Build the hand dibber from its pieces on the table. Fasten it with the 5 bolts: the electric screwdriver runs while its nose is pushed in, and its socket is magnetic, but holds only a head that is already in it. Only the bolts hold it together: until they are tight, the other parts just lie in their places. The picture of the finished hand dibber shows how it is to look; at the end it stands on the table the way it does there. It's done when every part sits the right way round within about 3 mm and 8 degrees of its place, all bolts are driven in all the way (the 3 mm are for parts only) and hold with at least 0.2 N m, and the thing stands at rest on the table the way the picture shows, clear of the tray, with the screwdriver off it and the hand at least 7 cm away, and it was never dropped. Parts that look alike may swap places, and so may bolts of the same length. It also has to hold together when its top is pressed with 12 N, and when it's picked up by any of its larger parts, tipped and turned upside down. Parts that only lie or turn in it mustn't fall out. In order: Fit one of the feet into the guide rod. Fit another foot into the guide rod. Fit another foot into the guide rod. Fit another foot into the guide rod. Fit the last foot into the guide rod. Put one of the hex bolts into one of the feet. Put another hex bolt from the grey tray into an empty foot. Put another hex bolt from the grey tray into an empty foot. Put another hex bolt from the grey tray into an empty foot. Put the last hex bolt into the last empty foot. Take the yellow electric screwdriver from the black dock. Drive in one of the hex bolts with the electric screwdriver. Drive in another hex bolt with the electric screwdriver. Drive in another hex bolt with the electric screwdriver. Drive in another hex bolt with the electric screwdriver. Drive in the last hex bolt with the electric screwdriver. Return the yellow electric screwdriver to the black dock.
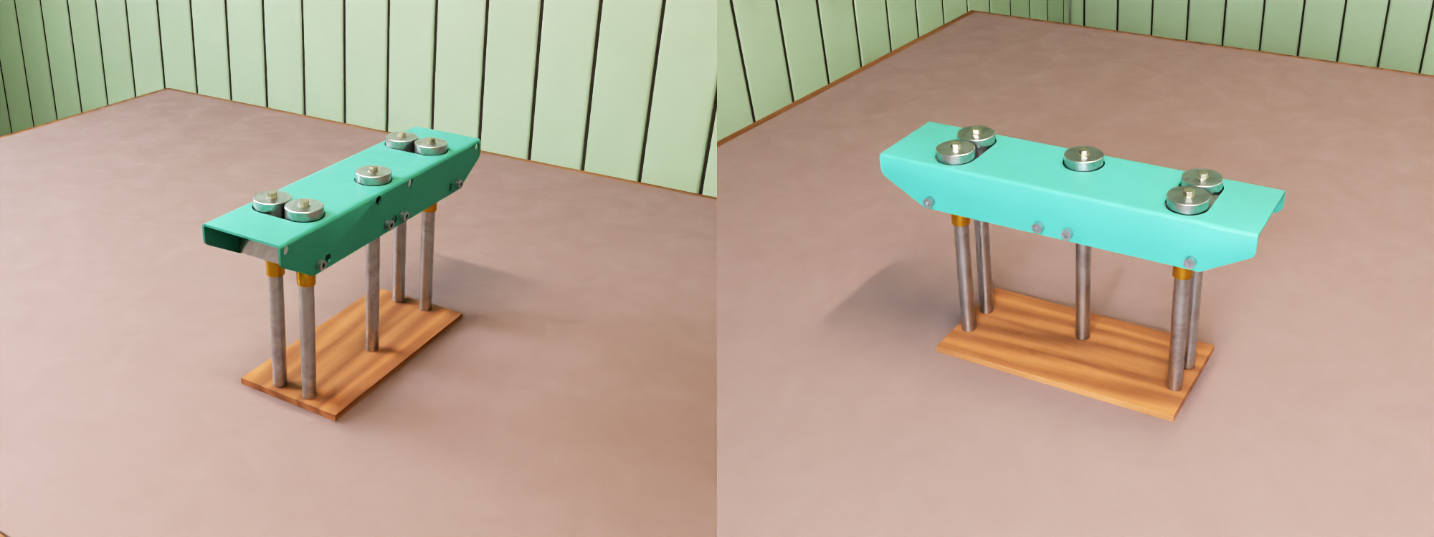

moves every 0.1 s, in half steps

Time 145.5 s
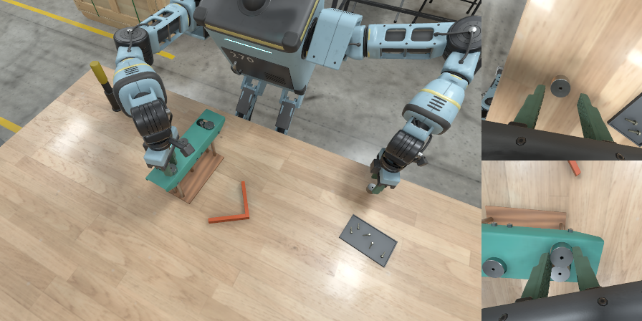C558 R447681359499600500477499403030e422633431 L607717362500600500478500403046e645622415

R498502500
hold
R500504500
hold
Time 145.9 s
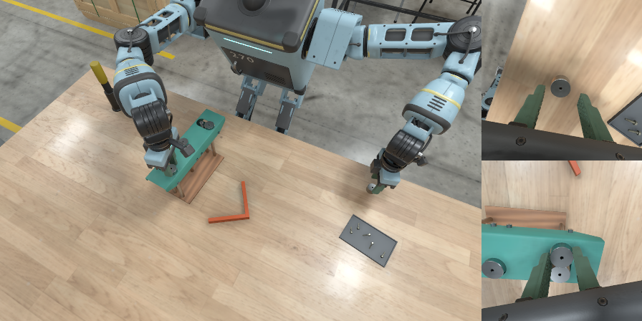C558 R447681359499600500477499403030e422633431 L607717362500600500478500403046e645622415

R498504500
R500506500
R500508500
R498506500
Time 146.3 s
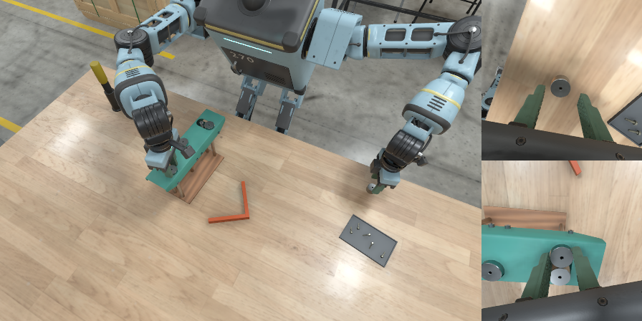C558 R447683359499600500477499403030e422634431 L607717362500600500478500403046e645622415

R498504500
hold
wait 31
L500504500
L502508500
